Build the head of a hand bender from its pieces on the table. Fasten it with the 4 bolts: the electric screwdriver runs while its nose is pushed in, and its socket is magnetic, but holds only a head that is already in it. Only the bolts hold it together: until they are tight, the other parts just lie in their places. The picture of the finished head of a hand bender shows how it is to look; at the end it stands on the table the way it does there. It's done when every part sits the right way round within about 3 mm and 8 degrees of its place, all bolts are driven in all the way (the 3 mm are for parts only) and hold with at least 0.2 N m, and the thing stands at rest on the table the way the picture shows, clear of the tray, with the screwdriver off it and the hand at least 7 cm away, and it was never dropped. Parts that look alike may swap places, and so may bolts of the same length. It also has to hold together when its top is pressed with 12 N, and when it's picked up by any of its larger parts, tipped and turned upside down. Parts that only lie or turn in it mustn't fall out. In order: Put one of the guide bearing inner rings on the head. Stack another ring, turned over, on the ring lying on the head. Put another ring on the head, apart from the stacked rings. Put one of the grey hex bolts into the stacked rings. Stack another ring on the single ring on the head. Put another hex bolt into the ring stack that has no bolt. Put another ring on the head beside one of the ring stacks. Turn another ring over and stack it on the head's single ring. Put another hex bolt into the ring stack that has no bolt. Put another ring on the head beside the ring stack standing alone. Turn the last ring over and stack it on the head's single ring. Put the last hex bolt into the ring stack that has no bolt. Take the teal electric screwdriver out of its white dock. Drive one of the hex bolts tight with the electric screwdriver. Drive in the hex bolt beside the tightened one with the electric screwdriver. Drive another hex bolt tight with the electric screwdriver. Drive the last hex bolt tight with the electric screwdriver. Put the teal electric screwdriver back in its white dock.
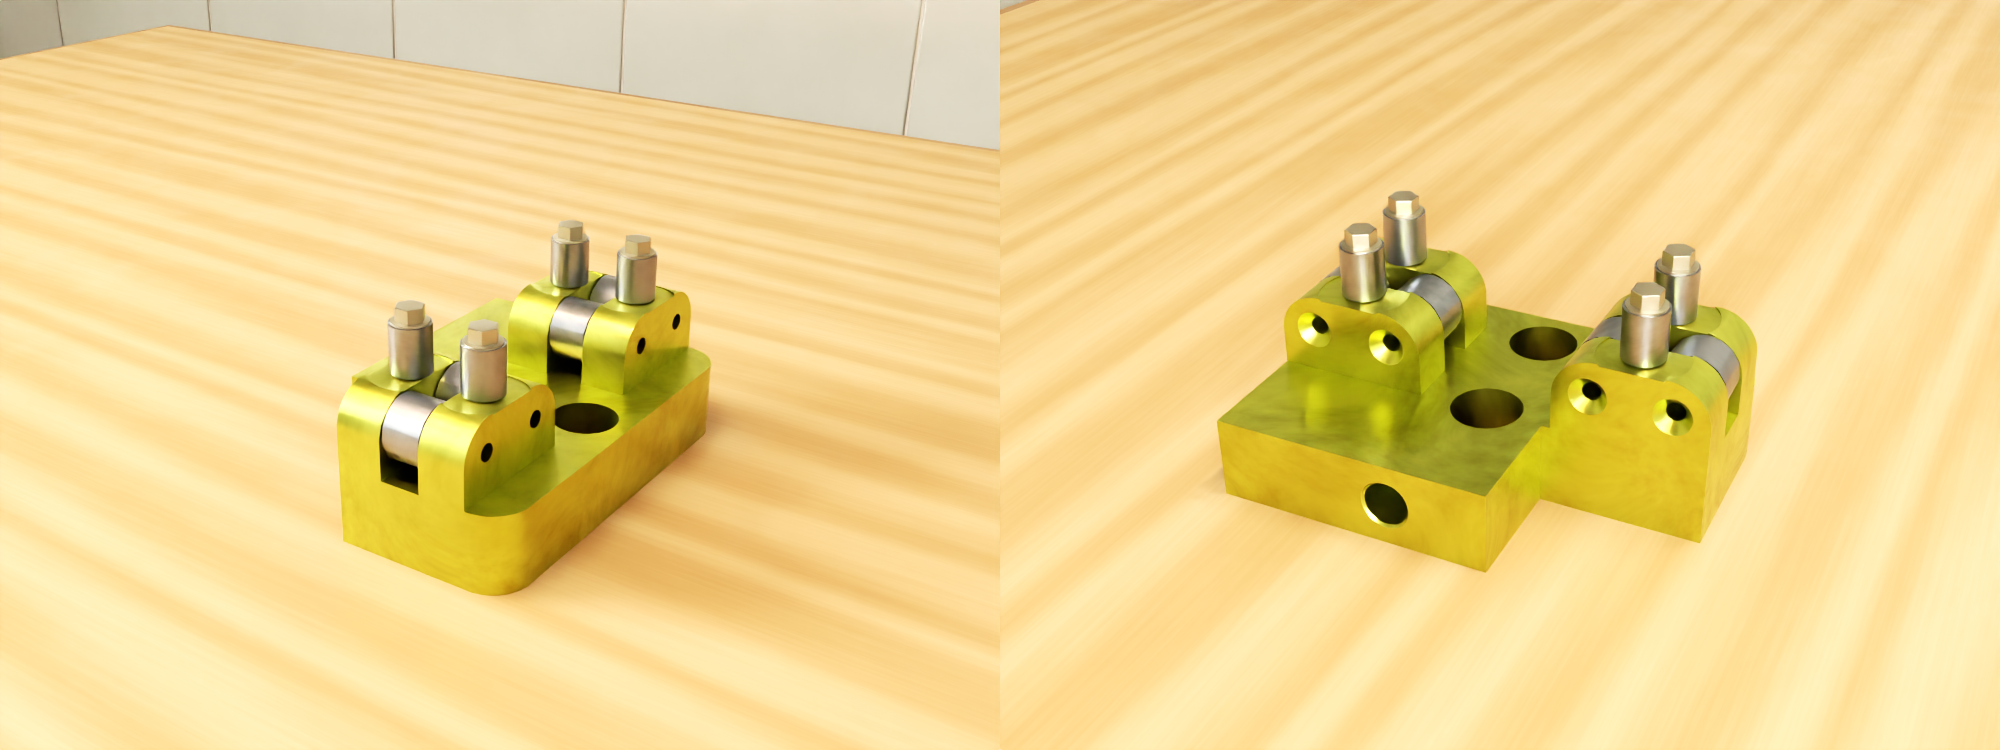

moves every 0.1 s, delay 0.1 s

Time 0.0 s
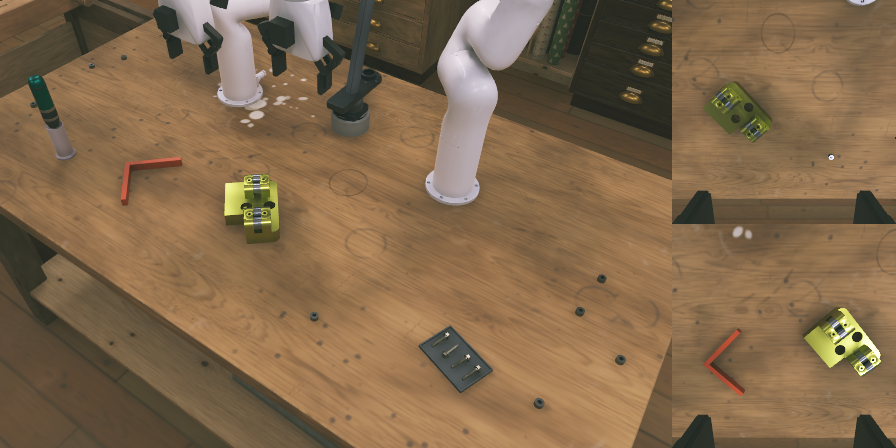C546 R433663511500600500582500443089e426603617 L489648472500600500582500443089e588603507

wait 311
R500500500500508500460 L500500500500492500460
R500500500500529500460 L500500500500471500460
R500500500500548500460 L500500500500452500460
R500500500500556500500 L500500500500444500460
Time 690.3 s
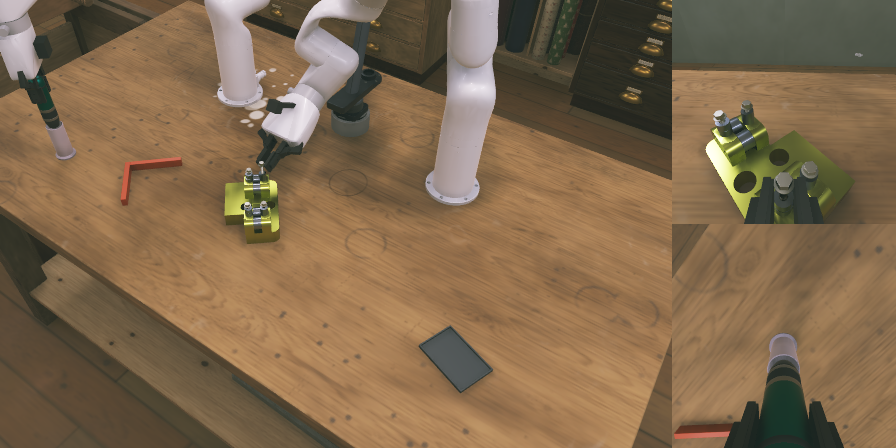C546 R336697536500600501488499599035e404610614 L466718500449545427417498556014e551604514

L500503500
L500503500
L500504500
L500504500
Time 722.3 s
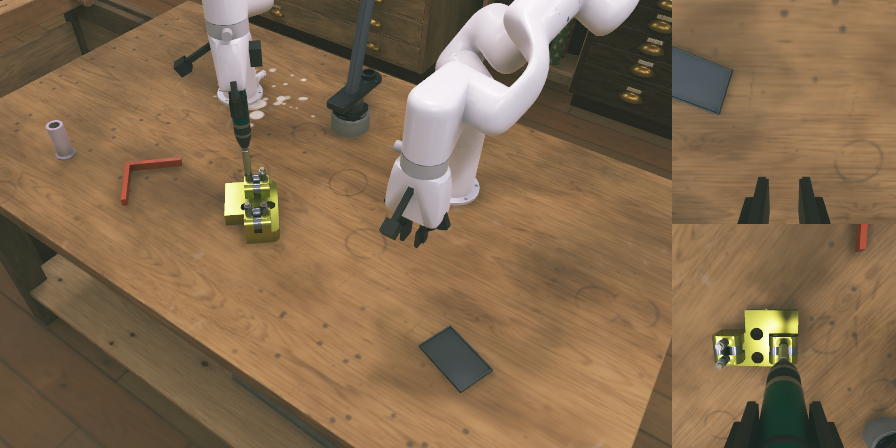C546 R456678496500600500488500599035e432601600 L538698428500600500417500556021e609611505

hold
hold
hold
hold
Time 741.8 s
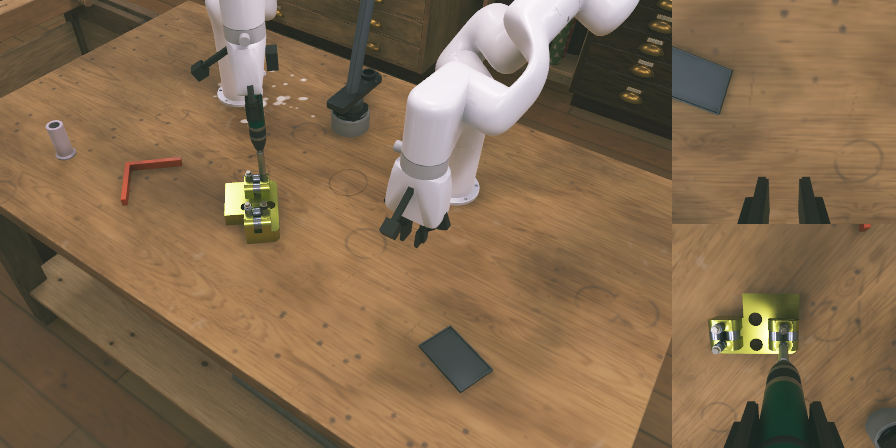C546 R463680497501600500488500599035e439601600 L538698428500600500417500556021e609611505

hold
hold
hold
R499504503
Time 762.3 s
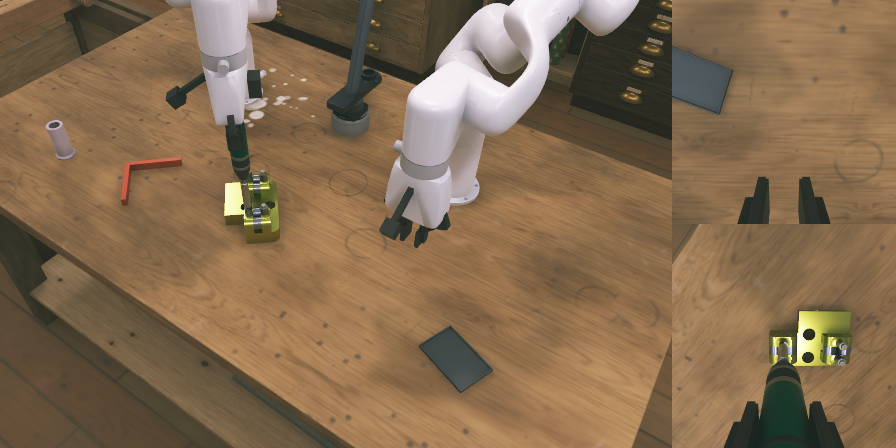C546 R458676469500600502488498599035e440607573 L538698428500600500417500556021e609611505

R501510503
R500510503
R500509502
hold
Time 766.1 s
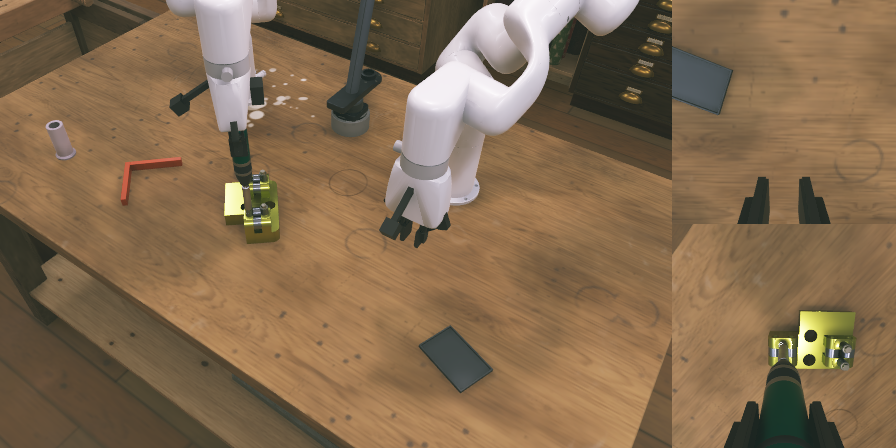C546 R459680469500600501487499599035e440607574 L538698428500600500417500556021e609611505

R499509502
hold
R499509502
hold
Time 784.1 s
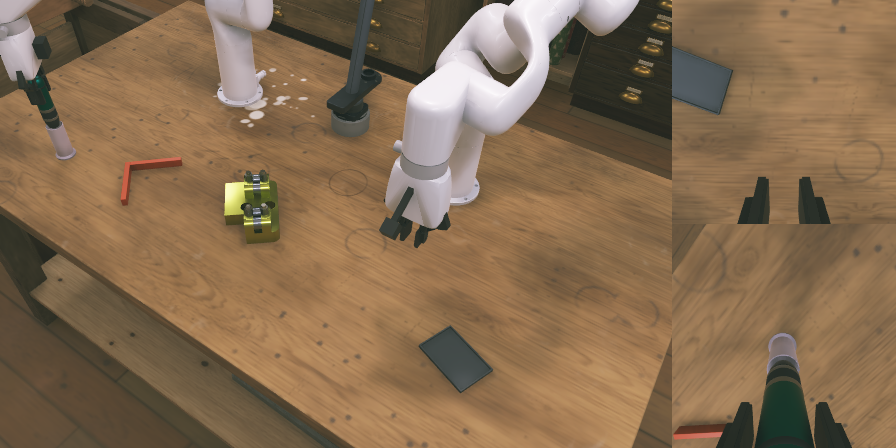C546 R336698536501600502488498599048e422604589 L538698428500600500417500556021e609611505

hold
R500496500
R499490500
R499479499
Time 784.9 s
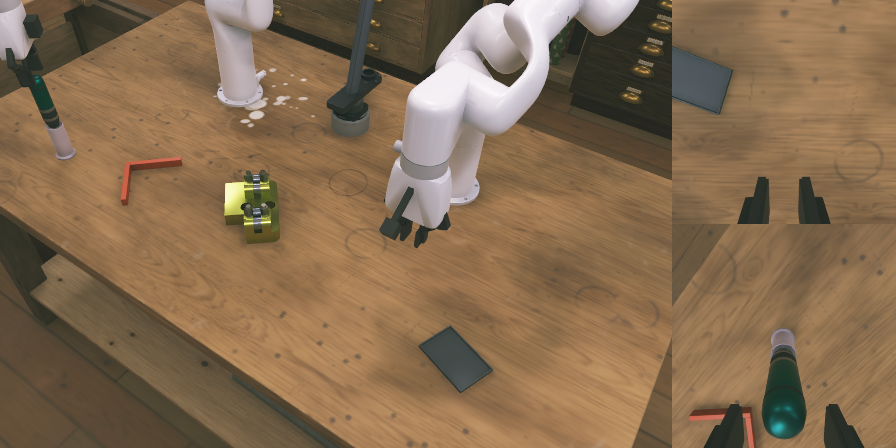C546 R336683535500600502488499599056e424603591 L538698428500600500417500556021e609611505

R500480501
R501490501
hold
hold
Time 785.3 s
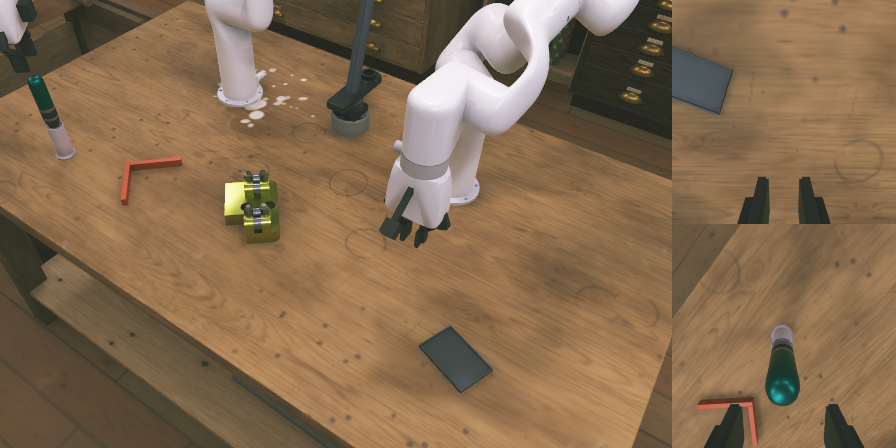C546 R336676536500600502488498599056e425603593 L538698428500600500417500556021e609611505

hold
hold
hold
hold
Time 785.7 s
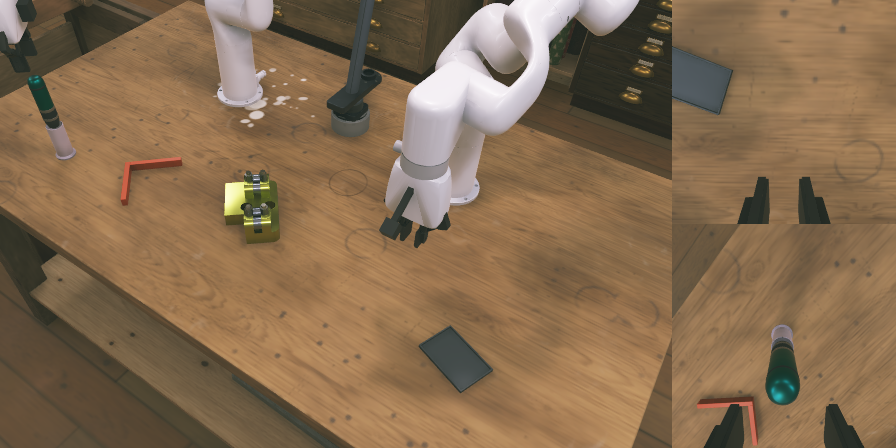C546 R336676536501600502488498599056e424603592 L538698428500600500417500556021e609611505

hold
hold
hold
hold
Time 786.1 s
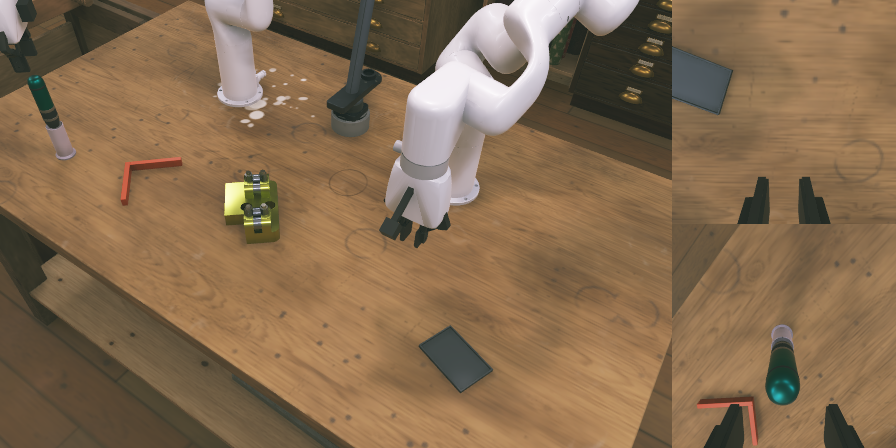C546 R336676536501600502488498599056e424603592 L538698428500600500417500556021e609611505

done
